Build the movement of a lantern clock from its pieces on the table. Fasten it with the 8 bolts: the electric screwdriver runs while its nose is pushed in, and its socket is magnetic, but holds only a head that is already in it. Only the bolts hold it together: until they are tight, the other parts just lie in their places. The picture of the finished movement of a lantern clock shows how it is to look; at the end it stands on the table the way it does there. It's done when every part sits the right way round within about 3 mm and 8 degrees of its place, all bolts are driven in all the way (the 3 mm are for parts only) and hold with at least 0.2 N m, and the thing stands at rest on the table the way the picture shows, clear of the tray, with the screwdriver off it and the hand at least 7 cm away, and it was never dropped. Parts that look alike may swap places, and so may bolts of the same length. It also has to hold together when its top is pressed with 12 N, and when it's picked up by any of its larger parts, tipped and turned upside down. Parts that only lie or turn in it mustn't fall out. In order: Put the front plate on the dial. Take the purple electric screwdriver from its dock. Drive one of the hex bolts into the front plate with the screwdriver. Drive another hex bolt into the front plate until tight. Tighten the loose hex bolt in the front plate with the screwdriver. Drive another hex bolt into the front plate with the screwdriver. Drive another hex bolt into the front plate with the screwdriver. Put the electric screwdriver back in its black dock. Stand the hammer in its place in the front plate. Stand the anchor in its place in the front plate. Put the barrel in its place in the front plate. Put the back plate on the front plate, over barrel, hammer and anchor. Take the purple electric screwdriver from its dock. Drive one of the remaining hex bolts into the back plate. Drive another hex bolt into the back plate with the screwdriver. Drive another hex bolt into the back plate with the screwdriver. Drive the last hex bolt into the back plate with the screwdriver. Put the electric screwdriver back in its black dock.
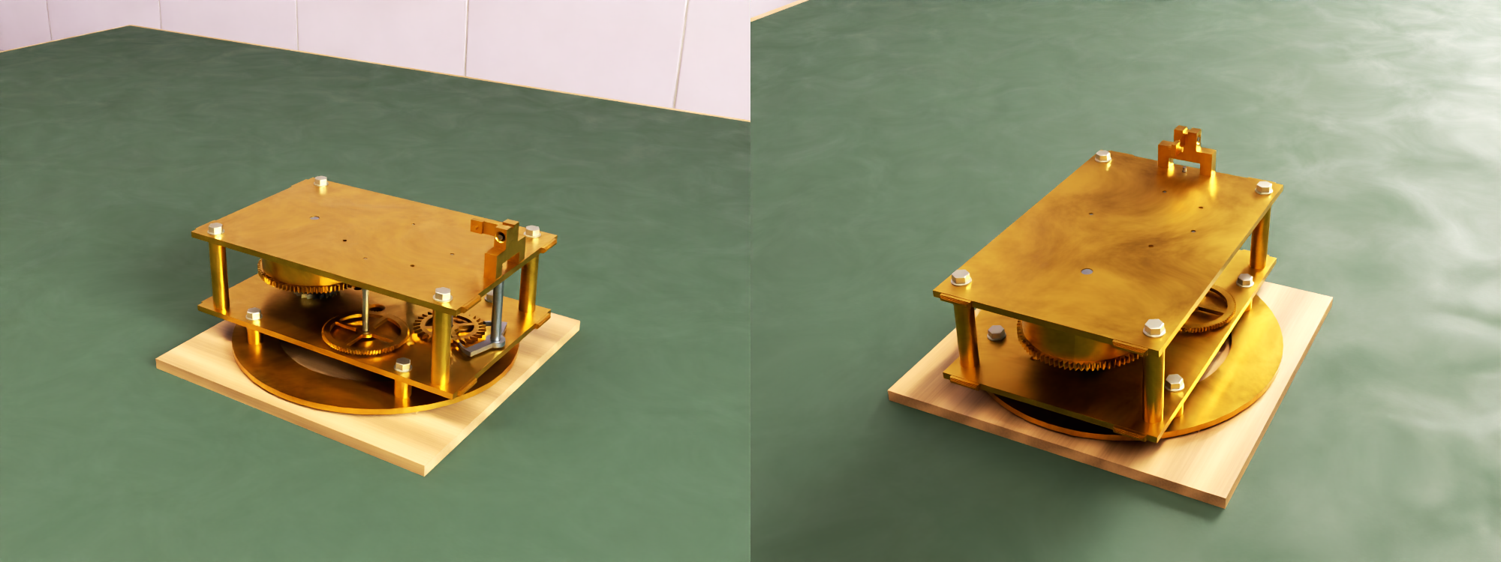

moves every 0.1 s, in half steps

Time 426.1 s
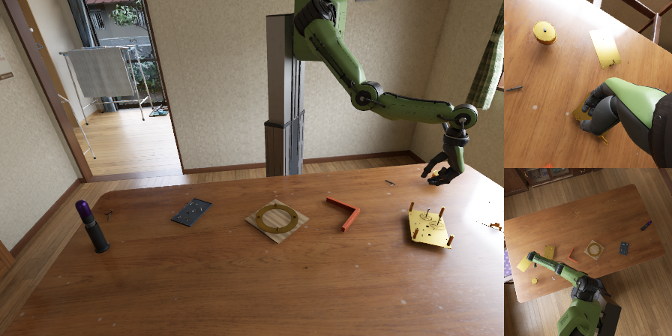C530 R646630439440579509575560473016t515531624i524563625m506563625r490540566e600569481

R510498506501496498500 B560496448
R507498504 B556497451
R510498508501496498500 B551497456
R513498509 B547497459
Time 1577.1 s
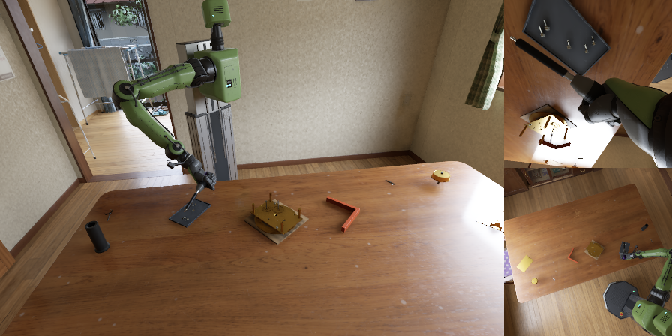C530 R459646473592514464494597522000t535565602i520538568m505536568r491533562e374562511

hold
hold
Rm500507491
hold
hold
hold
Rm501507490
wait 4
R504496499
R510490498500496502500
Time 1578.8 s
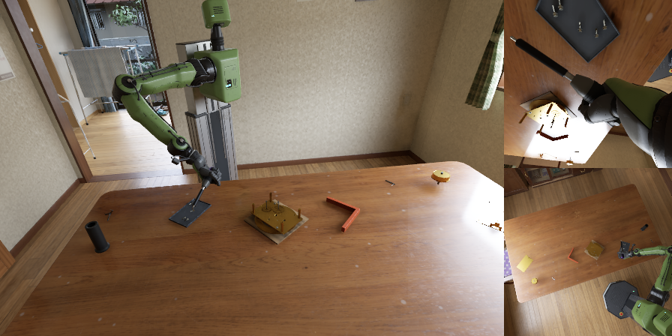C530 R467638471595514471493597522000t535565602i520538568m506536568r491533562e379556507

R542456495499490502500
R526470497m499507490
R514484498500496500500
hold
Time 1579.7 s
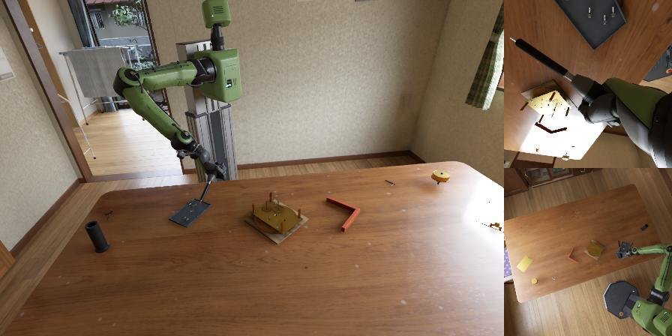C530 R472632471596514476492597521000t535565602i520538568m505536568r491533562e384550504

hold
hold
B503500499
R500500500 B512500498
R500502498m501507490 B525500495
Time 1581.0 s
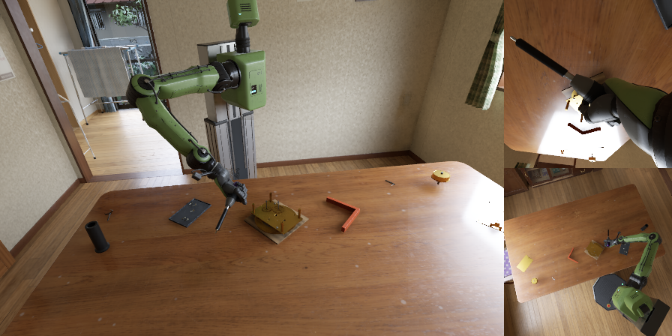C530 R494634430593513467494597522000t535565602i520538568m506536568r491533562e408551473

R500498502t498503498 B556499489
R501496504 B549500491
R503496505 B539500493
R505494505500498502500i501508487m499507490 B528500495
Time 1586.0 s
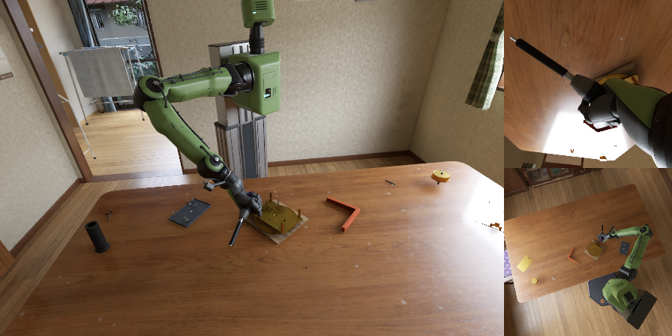C530 R505632414593514466494597522000t535565602i520538568m506536568r491533562e421549456

R503496503507500496500t498504497
R506492507513502493500
R509488512518504489500m499507490
R512486515523504486500
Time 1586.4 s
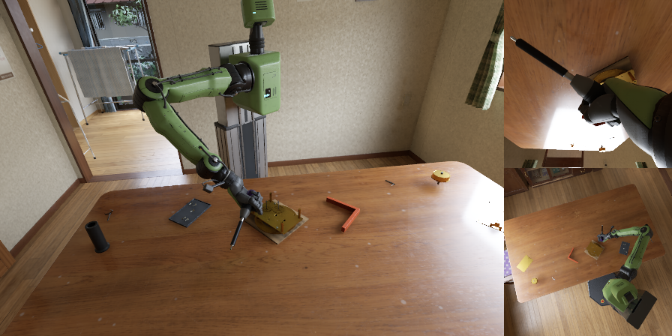C530 R506631416593511466500595530000t535566602i520538568m506536568r491533562e420550457

R513482517527504485500
R511480518529504484500
R509480520531504484500
R510478522533504483500
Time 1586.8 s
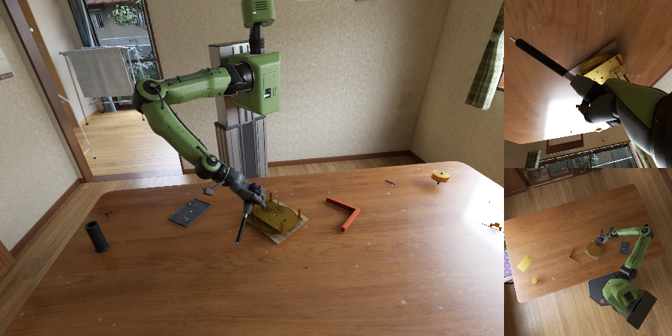C530 R508627419593507465512586549000t535566602i520538568m505536568r491533562e418552458

R510478522533504485500
R509478520531502486500
R509478520531502486500m500507491
R508476523534502487500
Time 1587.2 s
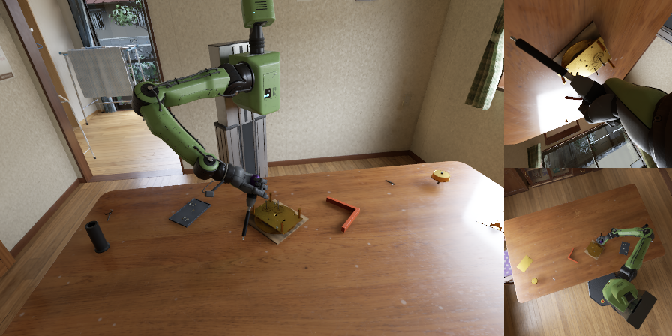C530 R510623423593505464523570568000t535566602i520538568m505536568r491533562e415555460

R508474523534500487500
R508474523534500487500
R506474523534500487500t499503498
R506474523534498487500m501507490
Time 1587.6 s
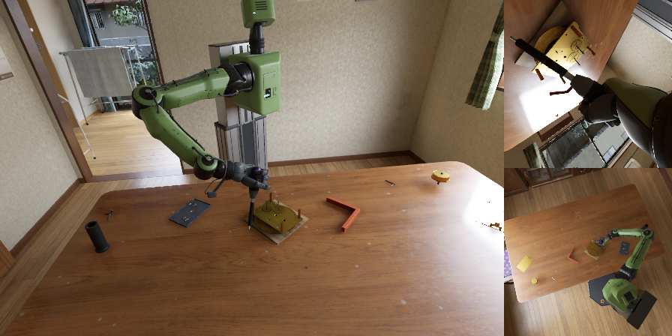C530 R511618428593505465529548583000t535566602i520538568m505536568r491533562e413558462

R504474522532498488500
R506474523532498488500
R506474523532496490500
R504474522530496490500
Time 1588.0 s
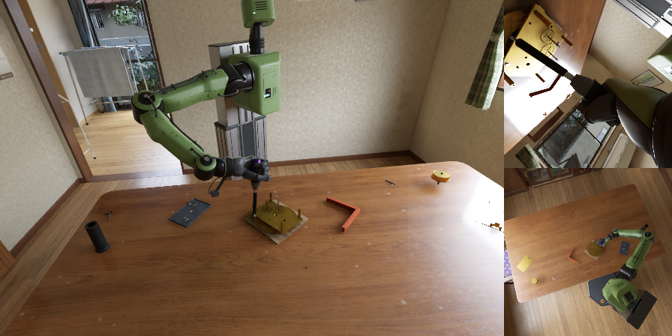C530 R512613433594505467531524592000t535565602i520538568m506536568r491533562e411563465

R503478518527496491500
R502482514521496493500
R501486510515496494500
R500492506510498498500m500507491
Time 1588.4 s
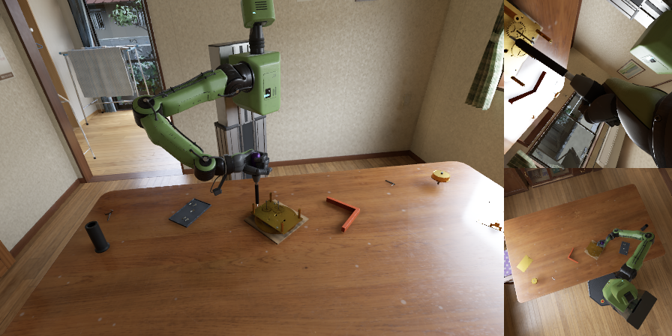C530 R513609436595504471529508595000t535565602i520538568m506536568r491533562e410567467

R501496504506498499500
R500498502
Rt499503499
hold
Rm499507490
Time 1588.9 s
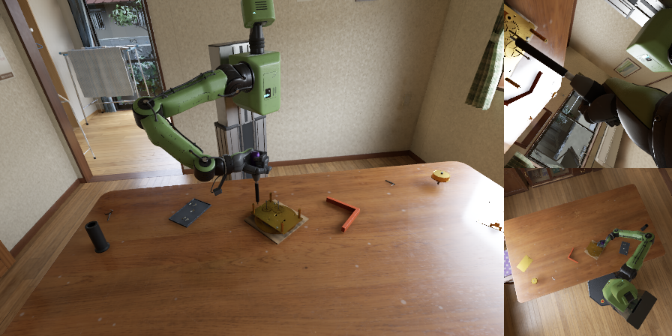C530 R513609436596504471529505596000t535565603i520538568m505536568r491533562e410568467

hold
hold
Rt499504497
hold
hold
hold
Rm500507491
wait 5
Rm501507491
hold
hold
Rt498504498
hold
hold
hold
Rm500507490
hold
hold
Rt499504497
hold
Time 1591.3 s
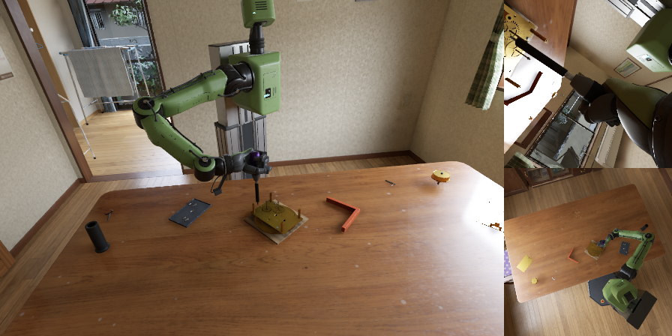C530 R513609436596504471529505596000t535565602i520538568m505536568r491533562e410568467

Ri502508487m499507491
hold
hold
hold
hold
hold
hold
Ri501508487
Rm500507490
hold
hold
hold
hold
hold
hold
Rm501507491
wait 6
Rm500507490
hold
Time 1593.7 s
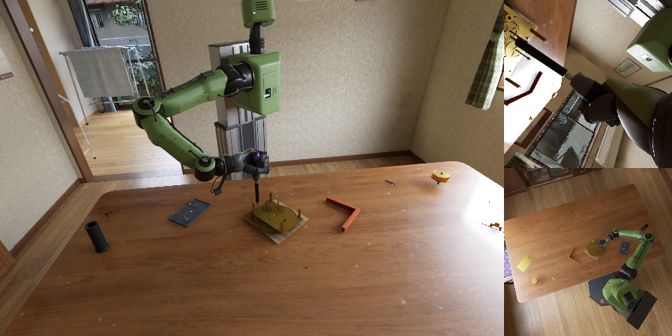C530 R513609436596504471529505596000t535565602i520538568m506536568r491533562e410568467

hold
Rm499507490
hold
hold
hold
Rt498503498
hold
hold
hold
hold
Rm500507491
hold
hold
hold
Rt499504498
hold
hold
Rm501507490
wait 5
Rm500507491
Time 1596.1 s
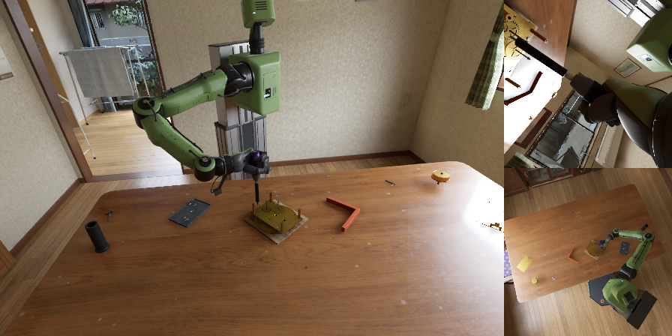C530 R513609436596504471529505596000t535565602i520538568m506536568r491533562e410568467

hold
hold
hold
Ri501508487m499507490
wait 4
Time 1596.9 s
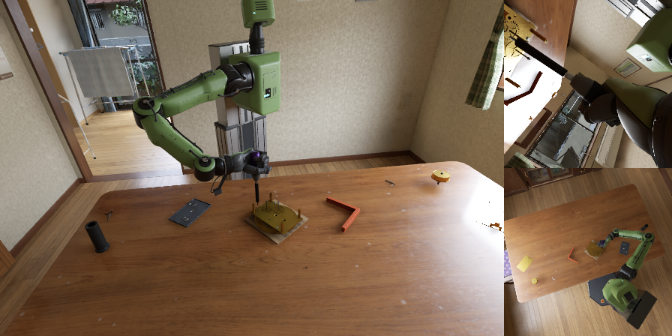C530 R513609436596504471529505596000t535565602i520538568m505536568r491533562e410568467

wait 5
Rm500507490
hold
R501500498502502501500
R499504496
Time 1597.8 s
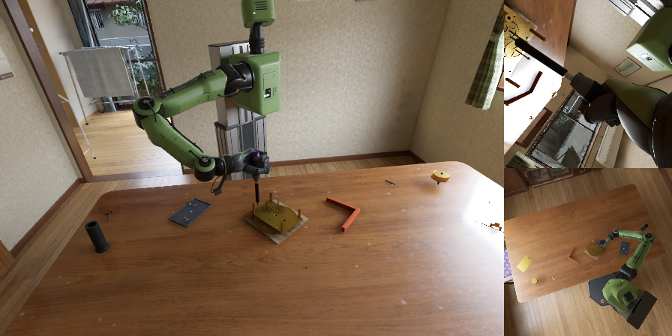C530 R513609436595504471529504596000t535565602i520538568m505536568r491533562e410568467

R498508490502506501500
R495514487502510501500m501507491
R497524488502514501500
R496534493502518500500
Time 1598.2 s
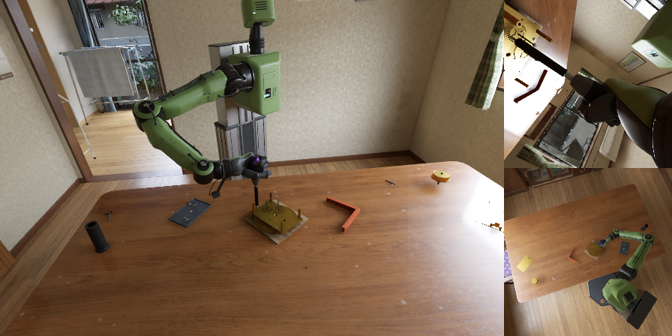C530 R511613433593505463537503593000t535565602i520538568m506536568r491533562e409571469

R499538494500520500500
R499536494500520502500
R499528494500516502500
R499516496500510502500m500507490
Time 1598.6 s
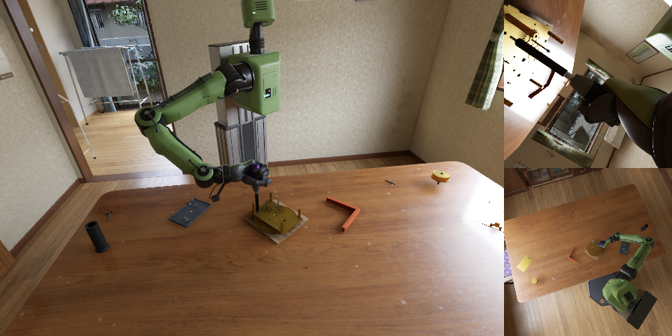C530 R510620432587504452548503587000t535565602i520538568m506536568r491533562e408578474

R500506498
R500502500
hold
Rm499507490
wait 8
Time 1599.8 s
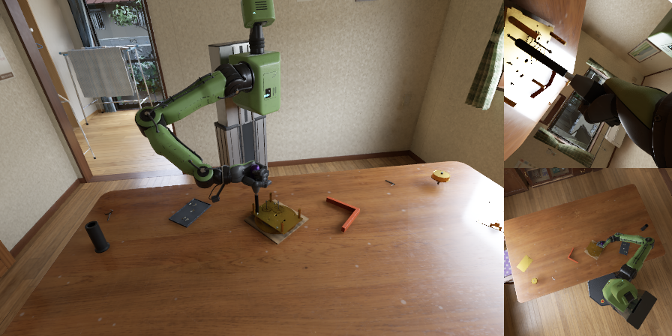C530 R510620432587504451549503587000t535565602i520538568m505536568r491533562e407579474

hold
Rt499504497m500507491
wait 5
Rm501507490
hold
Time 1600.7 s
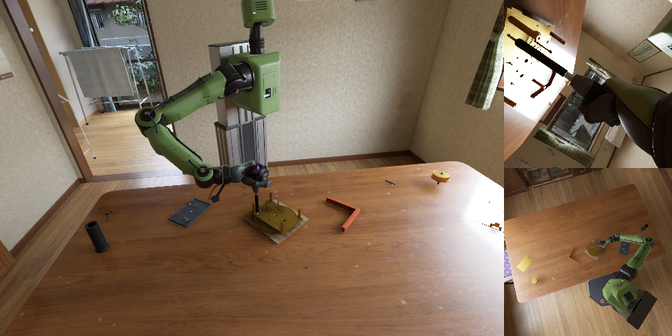C530 R510620432587504451549503587000t535566601i520538568m505536568r491533562e407579474

hold
hold
hold
Rt499503498
Rm500507490
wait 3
Rm499507491
hold
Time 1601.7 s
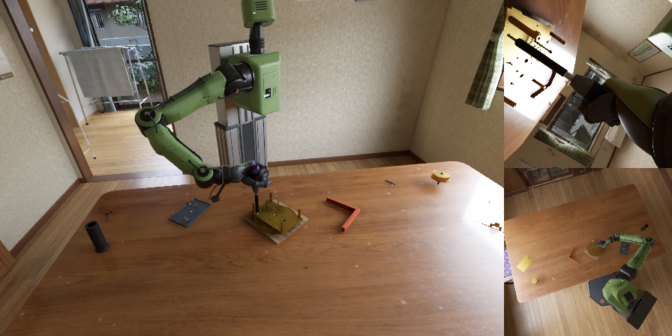C530 R510620432587504451549503587000t535565601i520538568m505536568r491533562e407579474

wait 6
Rt498503499m500507490
hold
hold
hold
hold
Rt499504498
hold
hold
Rt499504497
hold
Rm501507490
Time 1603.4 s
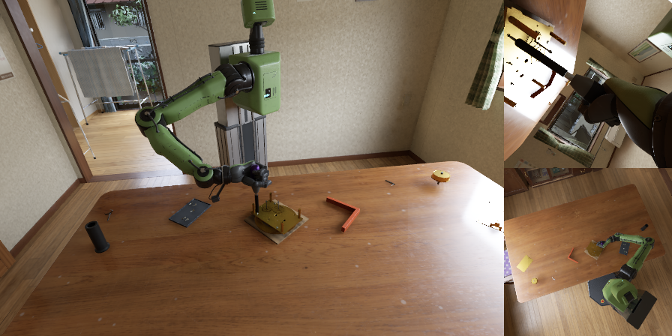C530 R510620432587504451549503587000t535565602i520538568m505536568r491533562e407579474

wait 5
Rm500507490
hold
hold
hold
Rm499507490
hold
hold
hold
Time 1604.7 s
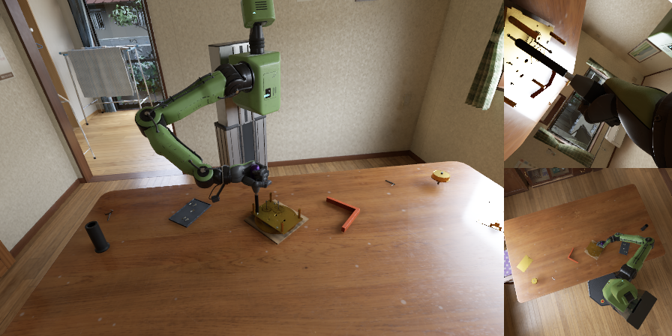C530 R510620432587504451549503587000t535565602i520538568m505536568r491533562e407579474

hold
hold
Ri502508487
hold
hold
Rm500507491
hold
hold
R502498501
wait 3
Ri501508487
Rt498504497
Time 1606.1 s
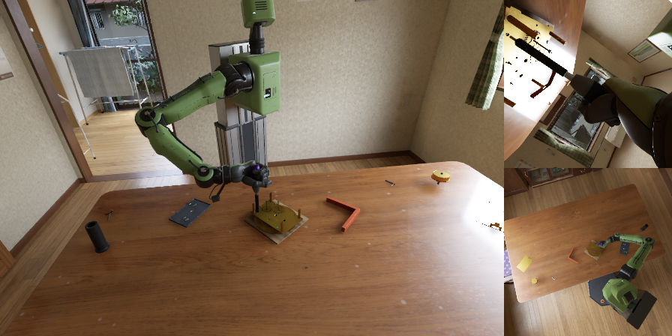C530 R510620432587504451549503587000t535566601i520538568m506536568r491533562e407579474

Rm501507490
hold
hold
hold
hold
Rm500507490
hold
hold
Rt499503498
Rm499507490
hold
hold
hold
hold
hold
Rt499503499
hold
hold
hold
Rm500507491
hold
hold
hold
Rt498504497
hold
hold
Ri501508487
hold
Rt499504498m501507490
hold
hold
hold
hold
Rm500507490
hold
hold
hold
hold
Rm499507490
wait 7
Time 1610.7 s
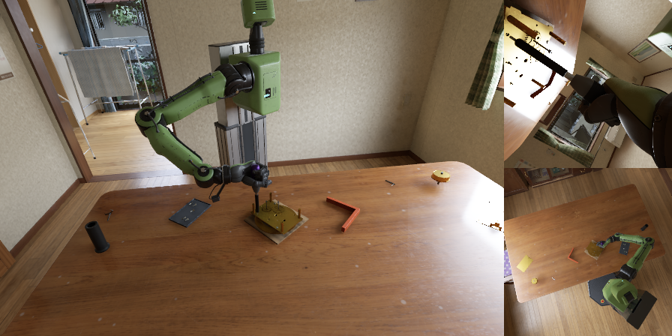C530 R510620432587504451549503587000t535565602i520538568m505536568r491533562e407579474

hold
hold
Rm500507490
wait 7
Rm501507491
hold
hold
Rt499504497
hold
Rm500507490
hold
hold
hold
hold
Rm499507490
R502502500
R502506500
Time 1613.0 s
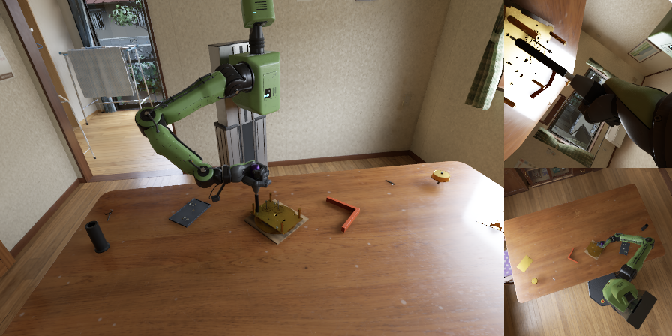C530 R510620432587504451549503587000t535566601i520538568m505536568r491533562e407579474

R502510501
R500512502
R500510500t498503498
R500494500
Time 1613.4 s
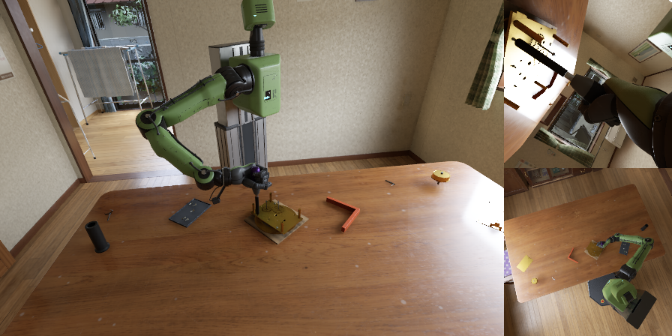C530 R510623432587505451549503587000t535566601i520538568m505536568r491533562e407581474

hold
hold
Rm500507490
hold
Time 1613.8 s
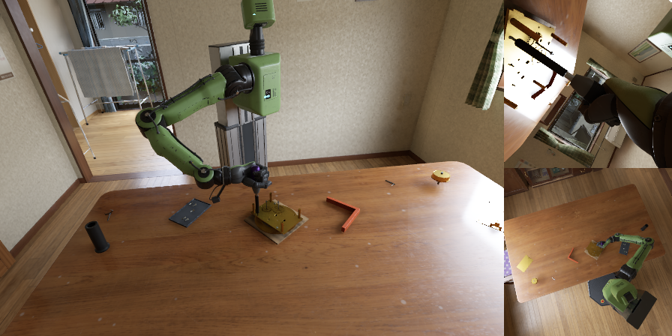C530 R510622432587504451549503587000t535565601i520538568m505536568r491533562e407580474

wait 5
Rr500510491
Rt499503498m501507490
hold
hold
hold
Rr499510492
Rm500507491
hold
Rt499503499
hold
hold
Rm499507491
hold
hold
Rr499510492
Rt499504497
hold
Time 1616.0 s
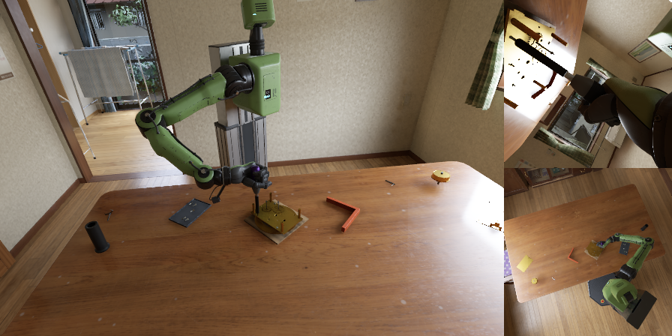C530 R510622432587504451549503587000t535565602i520538568m505536568r491533562e407580474

hold
Rm500507490
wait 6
Rr498510492
hold
hold
hold
Rr499510492
hold
hold
hold
Rr500510492
Rm501507490
hold
hold
hold
hold
Rm500507490
hold
Rt498504498
hold
hold
Rm499507490
hold
hold
hold
hold
Rr499510492
hold
hold
Rt499504497
Rm500507490
hold
hold
Rt499504498
hold
Ri502508486
hold
hold
hold
hold
R502500501i501508487
R502504501m501507490
R502508500
R500508500
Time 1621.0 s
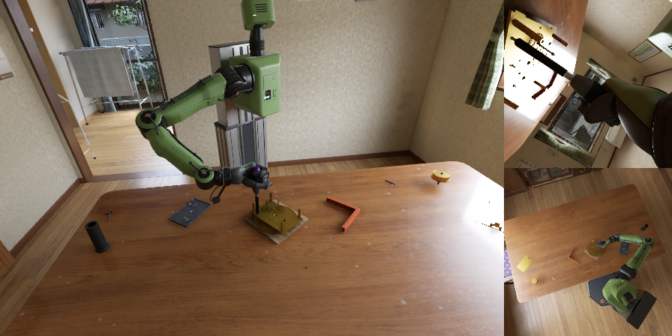C530 R510623432587504451549503587000t535565602i520537568m506536568r491533562e407581474

hold
Rr498510491
hold
Rm500507491
Rr499510492
Rm499507491
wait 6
Rr500510492
hold
hold
hold
hold
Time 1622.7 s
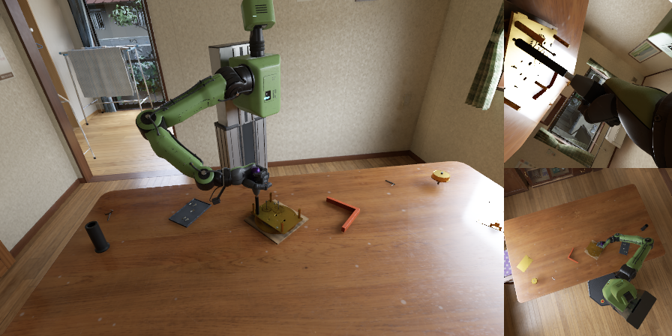C530 R510623432587504451549503587000t535565602i520538568m506536568r491533562e407581474

hold
Rm500507490
hold
hold
Rt498505497r499510492
hold
hold
hold
hold
hold
hold
Rt499504497m501507491
hold
hold
hold
hold
hold
Rm500507491
hold
hold
Rm499507490
hold
hold
hold
hold
Rr498510492
hold
Ri501508488
Rt498503498
hold
Rr499510492
hold
hold
Rm501507491r500510492
hold
hold
hold
hold
hold
Rm500507490
hold
hold
hold
hold
Rm499507490
hold
Rt499503499
hold
hold
hold
hold
Rm500507490
Rt499504497
Rr499510492
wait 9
Rm501507490
hold
hold
hold
hold
Rm500507490
hold
Rt499504498
hold
hold
hold
Rm499507490
hold
hold
hold
hold
Rt499504497
hold
Rm500507490
hold
hold
Rr498510492
hold
hold
hold
Rt498504498
R502500500r499510492
R502500500500502502500i502508487
R504502501r500510492
R504502501501502504500
Rm501507490
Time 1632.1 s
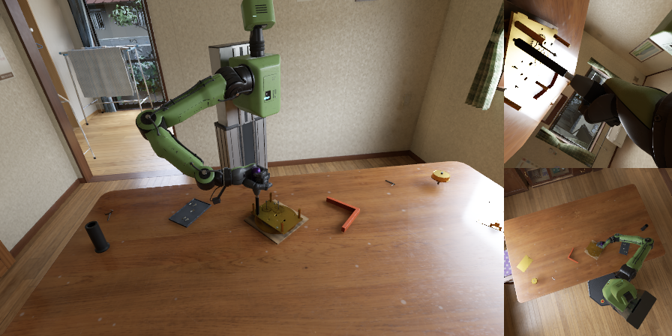C530 R511623432586505450550504586000t535565602i520537568m505536568r491533562e407581474

R502502500502502501500
R502504500502504500500
R502504500i501508487
Rm500507490
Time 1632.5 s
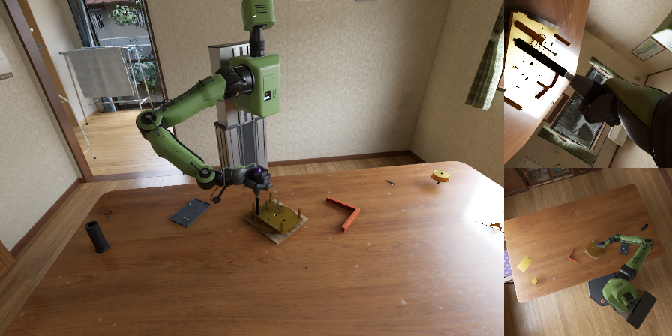C530 R511624432586506449551504586000t535565602i520537568m506536568r491533562e407582474

R500504498502502500500t499504497
R500504498502504500500
hold
R498504500
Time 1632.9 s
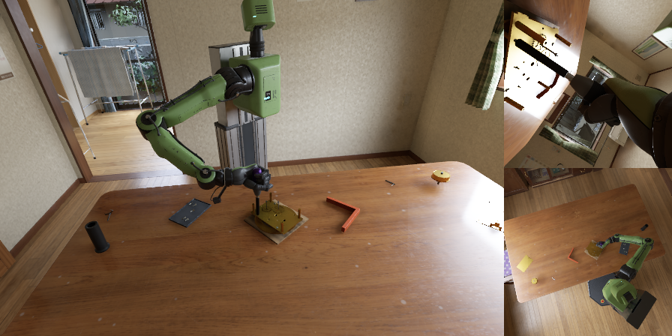C530 R511624431585506448552504585000t535565602i520537568m506536568r491533562e407582474

hold
hold
R498504500
R498504500500504498500
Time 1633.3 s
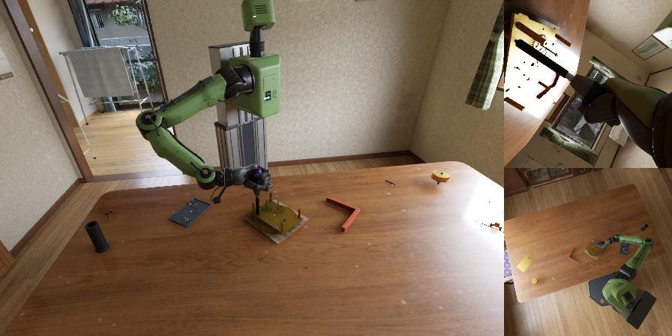C530 R511624431585507448552504585000t535565602i520537568m506536568r491533562e407582474

hold
hold
Rm499507490
R500504498
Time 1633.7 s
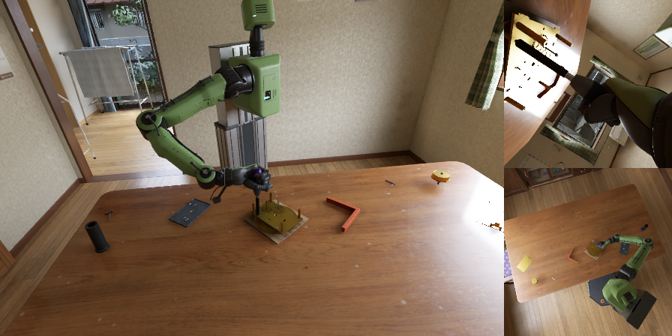C530 R511624431584506447553504585000t535565602i520537568m506536568r491533562e407582475

R500506500
hold
Rm500507490
R498502499
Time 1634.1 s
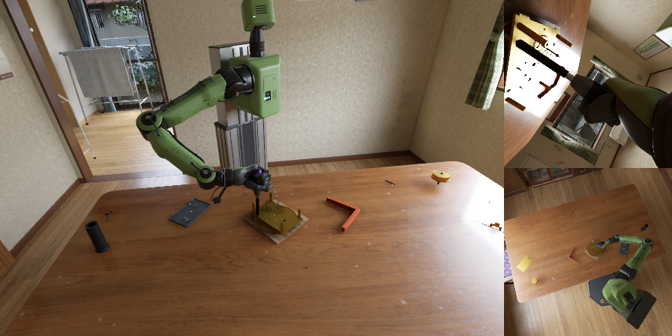C530 R511625431584507447553504585000t535565602i520537568m505536568r491534562e407582475

R498504499
R498504499501504498500
hold
R498504500
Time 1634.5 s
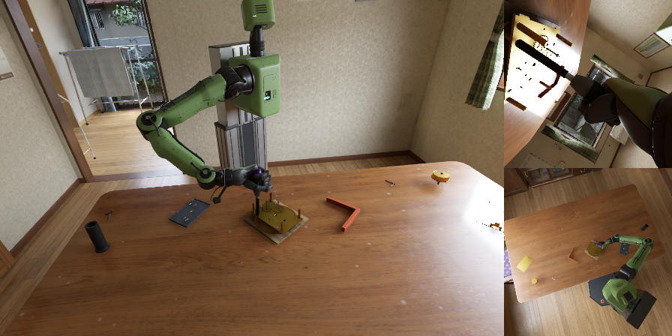C530 R511625431584507446554504584000t535565602i520537568m505536568r491534562e407582475

Rm501507490
Rt499504498
R500504500
R498506500
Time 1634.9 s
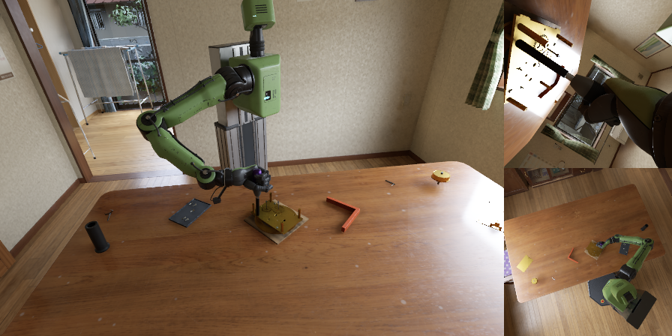C530 R511625431584507446554504584000t535565602i520537568m506536568r491534562e407583475

hold
R498504500500504498500m500507490
hold
R498504500
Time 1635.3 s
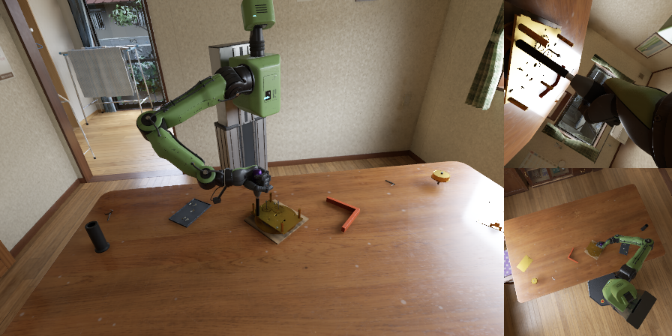C530 R511625431583506445555504584000t535565602i520537568m506536568r491534562e407583476

R498506499
Rr499510491
R500506498
hold
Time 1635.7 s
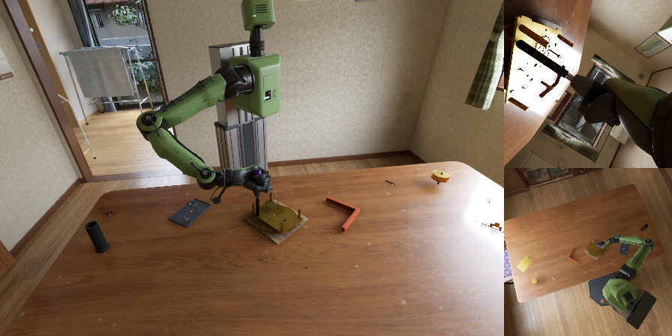C530 R511626431583506445555504584000t535565602i520537568m506536568r491534562e407583476

hold
R498504499501504498500
Rt498504497
R498506500
